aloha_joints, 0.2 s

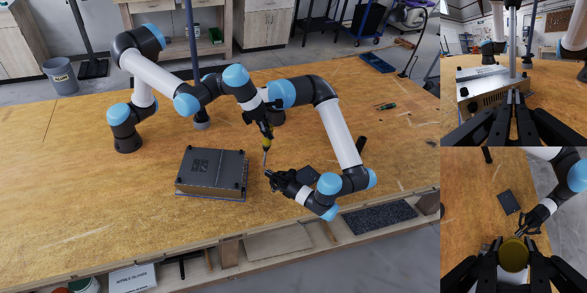R joints 36 21 77 120 71 -39, 516 174 332, 9 47 -88, 98 -20 0, 36. L joints -3 54 66 32 61 1, 546 194 110, -85 -52 -3, -52 85 0, 3. Camera 1235 -185 999, -71 17 -69, 25 97 -2
[-0.052, 0.944, 1.152, 0.562, 1.067, 0.018, 0.03, 0.628, 0.367, 1.342, 2.089, 1.237, -0.680, 0.42]

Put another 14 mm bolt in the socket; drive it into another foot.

[-0.041, 0.946, 1.174, 0.556, 1.053, -0.001, 0.04, 0.627, 0.367, 1.340, 2.088, 1.237, -0.681, 0.31]
